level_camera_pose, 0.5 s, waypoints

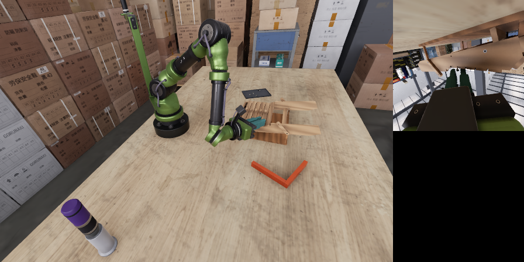R 210 420 590, 85 15 50, -51 2 86, 11. Camera 504, -6 60 80, 100 10 0
R553605398585515550449502586011

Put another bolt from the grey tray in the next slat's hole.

R551603397584515552447502585012
